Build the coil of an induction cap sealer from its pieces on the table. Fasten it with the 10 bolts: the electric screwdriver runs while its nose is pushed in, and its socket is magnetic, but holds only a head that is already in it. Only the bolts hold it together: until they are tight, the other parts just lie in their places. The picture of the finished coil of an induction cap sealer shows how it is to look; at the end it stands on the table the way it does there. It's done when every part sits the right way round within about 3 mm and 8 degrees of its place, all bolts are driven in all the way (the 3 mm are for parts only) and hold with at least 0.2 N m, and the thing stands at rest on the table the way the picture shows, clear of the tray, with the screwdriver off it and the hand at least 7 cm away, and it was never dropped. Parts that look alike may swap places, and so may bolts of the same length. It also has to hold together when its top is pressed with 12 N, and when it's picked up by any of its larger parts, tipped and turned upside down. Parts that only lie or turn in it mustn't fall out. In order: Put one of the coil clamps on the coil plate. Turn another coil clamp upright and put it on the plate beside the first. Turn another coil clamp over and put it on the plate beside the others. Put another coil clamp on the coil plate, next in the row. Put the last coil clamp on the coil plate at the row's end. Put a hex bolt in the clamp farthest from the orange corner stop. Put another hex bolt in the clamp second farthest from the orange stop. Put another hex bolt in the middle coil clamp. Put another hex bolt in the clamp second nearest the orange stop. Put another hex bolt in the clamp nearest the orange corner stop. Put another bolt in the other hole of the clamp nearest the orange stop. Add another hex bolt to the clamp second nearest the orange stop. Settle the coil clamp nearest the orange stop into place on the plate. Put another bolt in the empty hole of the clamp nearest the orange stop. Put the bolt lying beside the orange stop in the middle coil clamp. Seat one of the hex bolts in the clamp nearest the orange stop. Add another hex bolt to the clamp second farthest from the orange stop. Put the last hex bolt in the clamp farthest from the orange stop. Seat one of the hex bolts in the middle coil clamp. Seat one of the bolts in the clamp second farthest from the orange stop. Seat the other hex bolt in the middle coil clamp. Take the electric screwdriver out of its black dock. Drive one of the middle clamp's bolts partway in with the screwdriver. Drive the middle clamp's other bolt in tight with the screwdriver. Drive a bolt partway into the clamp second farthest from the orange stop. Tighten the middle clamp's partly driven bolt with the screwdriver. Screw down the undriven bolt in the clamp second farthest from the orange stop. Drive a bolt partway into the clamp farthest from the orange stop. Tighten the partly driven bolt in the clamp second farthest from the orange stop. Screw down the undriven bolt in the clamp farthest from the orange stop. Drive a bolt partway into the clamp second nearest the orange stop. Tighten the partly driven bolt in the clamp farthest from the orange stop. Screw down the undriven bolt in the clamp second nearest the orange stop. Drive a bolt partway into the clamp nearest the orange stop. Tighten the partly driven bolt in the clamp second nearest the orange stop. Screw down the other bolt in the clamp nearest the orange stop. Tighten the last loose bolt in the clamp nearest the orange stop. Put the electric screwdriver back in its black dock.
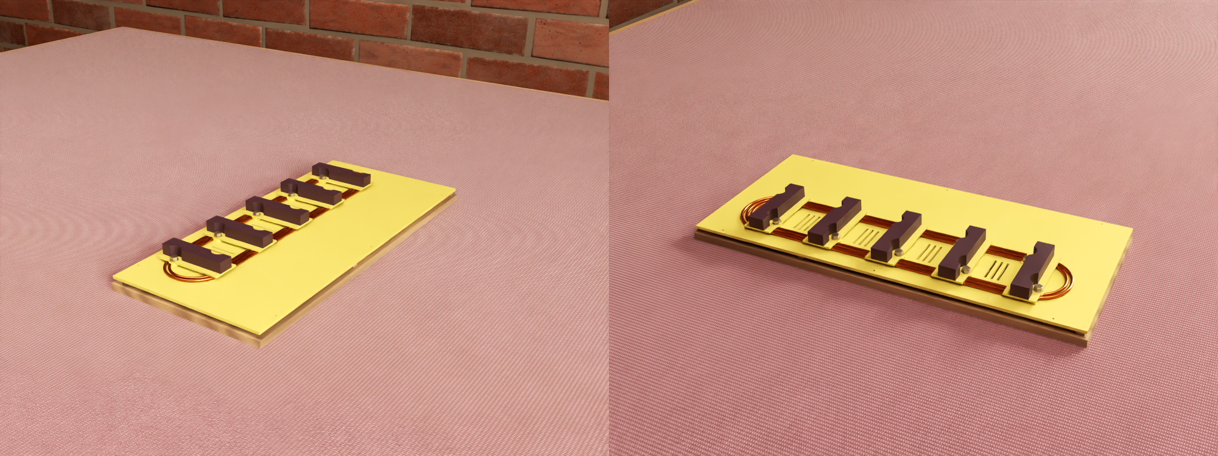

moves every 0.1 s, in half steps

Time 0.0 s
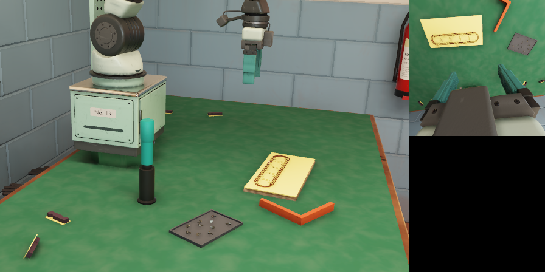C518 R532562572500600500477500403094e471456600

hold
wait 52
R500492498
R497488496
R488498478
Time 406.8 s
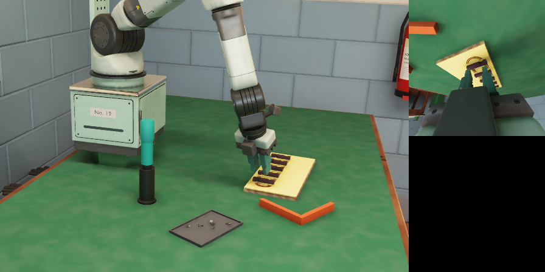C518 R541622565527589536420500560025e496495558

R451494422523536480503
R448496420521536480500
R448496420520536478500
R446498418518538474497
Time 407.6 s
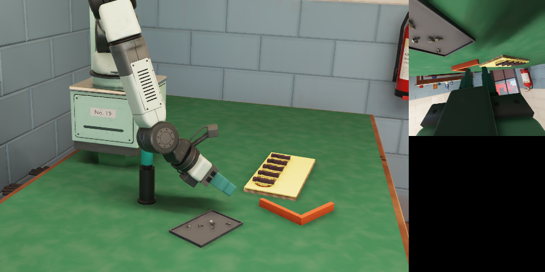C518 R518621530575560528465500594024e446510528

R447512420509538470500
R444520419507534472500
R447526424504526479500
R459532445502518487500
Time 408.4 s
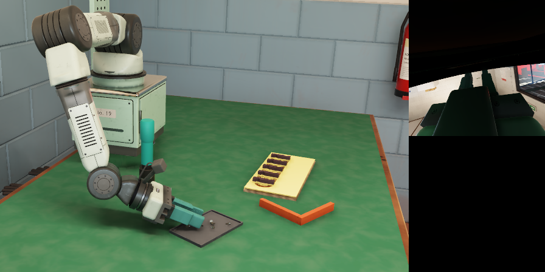C518 R503631509591540508492499600024e425532524

hold
hold
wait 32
R498500502
R499500504
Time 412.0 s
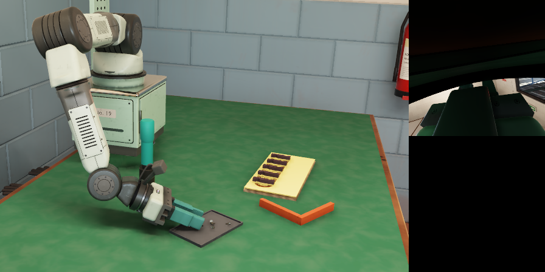C518 R503631509591540508492500600024e425532524

hold
hold
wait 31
R500500500500500500483
hold
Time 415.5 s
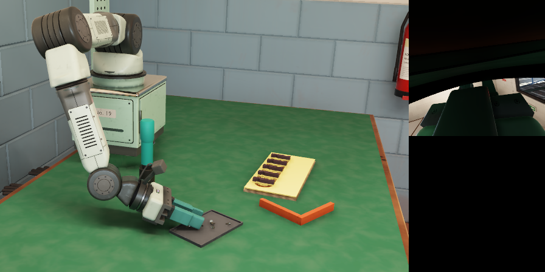C518 R503631510591540508492500600016e425532524

hold
hold
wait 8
R500496500
R500486502
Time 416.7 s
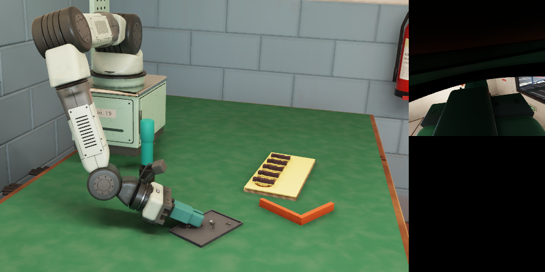C518 R503631510591540508492500600006e425532524

R505474507498498502500
R521464525498492509500
R536460542497484519500
R545468557495474529500
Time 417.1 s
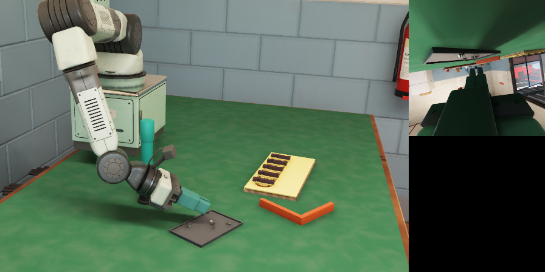C518 R507624515587547512486500599006e430521525

R549478564492466536500
R552486570489464541500
R550494570485464541500
R549498568483462540500
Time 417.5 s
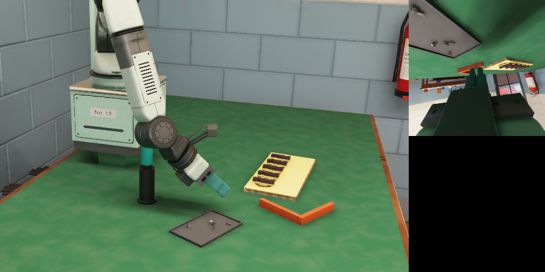C518 R518621529565571527461500592006e455504532

R551500566481462538500
R549502568476464535500
R548502570474464533500
R545506569474464533500
